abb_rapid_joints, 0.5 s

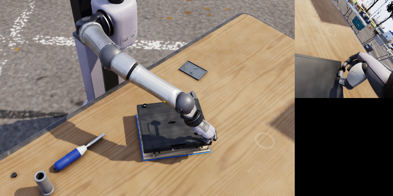R joints 110 20 46 50 -45 -43 -3, 689 -110 840, -7 6 -100, 94 33 -5, 6, tips 15 25 91, 15 51 92, 5 36 59, -8 34 53. Torso joints 623. Base. Camera 995 -676 1788, -47 44 -77, 67 75 1
MoveAbsJ [109.8,19.8,46.5,49.9,-44.8,-42.5,-2.9], vmax, fine, tool0;
g_MoveTo 5.7;
Set_thumb [14.5,25.2,90.6];
Set_index [15.0,51.0,91.6];
Set_middle [5.1,36.1,59.2];
Set_ring [-8.4,34.2,53.3];
Set_torso [622.6];
Set_base [0.0,0.0,0.0];

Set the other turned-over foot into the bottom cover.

MoveAbsJ [109.5,19.8,46.6,49.7,-44.9,-42.3,-3.0], vmax, fine, tool0;
g_MoveTo 3.4;
Set_thumb [14.8,26.2,90.3];
Set_index [15.0,50.0,91.5];
Set_middle [5.1,36.3,58.8];
Set_torso [612.9];
Set_base [-0.1,0.2,0.0];
